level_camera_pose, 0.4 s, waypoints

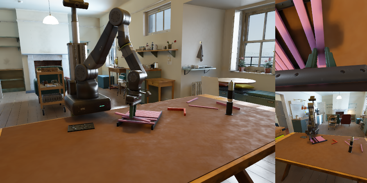R -35 339 1052, -11 99 2, -42 -2 -91, 19. Base. Camera 415, 0 19 98, 100 1 0
R491585513489599502458498409019 B500500500

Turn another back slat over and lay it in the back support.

R489584541484599505472500404000
